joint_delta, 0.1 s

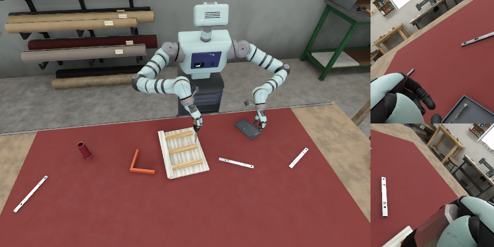R joints 77 56 -43 100 93 -88 64, 601 -137 229, 0 12 -99, 94 34 4, 26, tips 12 17 104, 18 57 105, 3 55 105. L joints 43 69 -44 120 52 -78 108, 530 257 53, 14 -17 -97, -95 -28 -9, 3, tips 14 -28 91, 15 -50 92, 6 -36 62. Torso joints 181. Base. Camera 1255 -294 981, -66 10 -75, 13 99 1

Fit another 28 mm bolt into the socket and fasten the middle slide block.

R496501500503498502500485t502520495i499484494m501492497 L500500500500500500500499t500500500i500500500m500500500 B500500500
